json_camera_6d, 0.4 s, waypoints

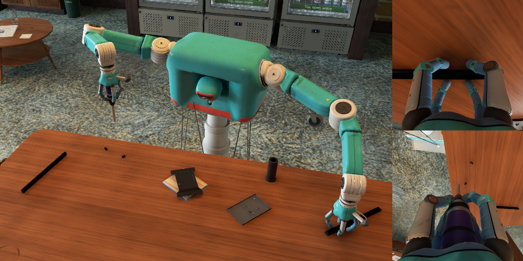R -360 -141 1724, 0 81 59, -90 25 -35, 27, tips 0 -18 123, 20 0 122, 0 23 122, -20 0 122. L 528 355 1475, -1 81 58, -29 55 -78, 46, tips 0 30 123, 30 0 123, 0 -30 123, -30 0 123. Base. Camera 1156, 1 -81 -58
{"right": {"position": [-0.360, -0.141, 1.724], "rotation": [0.434, 0.528, -0.730, -0.901, 0.254, -0.352], "gripper": 0.027, "thumb": [0.000, -0.018, 0.123], "index": [0.020, 0.000, 0.122], "middle": [0.000, 0.023, 0.122], "ring": [-0.020, 0.000, 0.122]}, "left": {"position": [0.528, 0.355, 1.475], "rotation": [0.956, 0.175, -0.235, -0.293, 0.554, -0.779], "gripper": 0.046, "thumb": [0.000, 0.030, 0.123], "index": [0.030, 0.000, 0.123], "middle": [0.000, -0.030, 0.123], "ring": [-0.030, 0.000, 0.123]}, "base": [0.000, 0.000, 0.000]}

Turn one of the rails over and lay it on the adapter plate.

{"right": {"position": [-0.360, -0.142, 1.723], "rotation": [0.434, 0.528, -0.730, -0.901, 0.253, -0.352], "gripper": 0.012, "thumb": [-0.001, 0.009, 0.106], "index": [-0.018, 0.002, 0.092], "middle": [-0.002, -0.019, 0.087], "ring": [0.020, 0.002, 0.087]}, "left": {"position": [0.528, 0.355, 1.476], "rotation": [0.956, 0.176, -0.234, -0.293, 0.554, -0.779], "gripper": 0.035, "thumb": [0.000, 0.024, 0.123], "index": [0.025, 0.000, 0.123], "middle": [0.000, -0.024, 0.123], "ring": [-0.025, 0.000, 0.123]}, "base": [0.000, 0.000, 0.000]}
